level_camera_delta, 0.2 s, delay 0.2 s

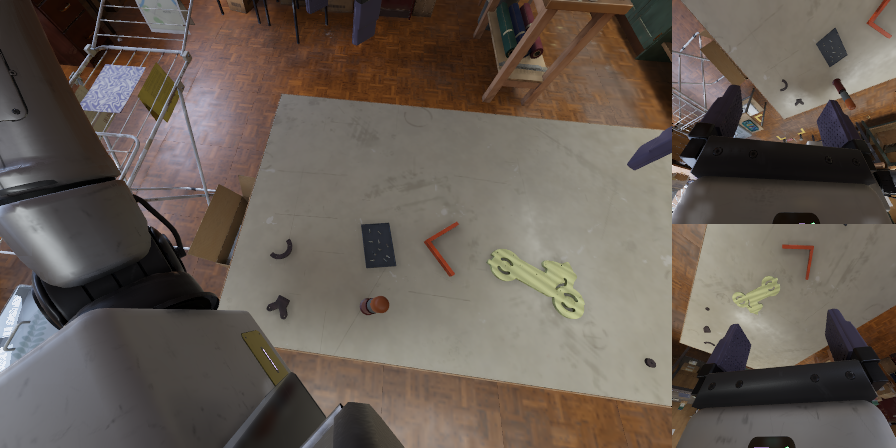R 374 199 122, 0 100 0, -67 0 74, 94. L 5 203 417, 0 100 0, 67 0 -74, 94. Base. Head 48 69. Camera 722, 0 93 36, 100 0 0

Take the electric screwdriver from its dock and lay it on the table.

R486525492504508511492 B500500500
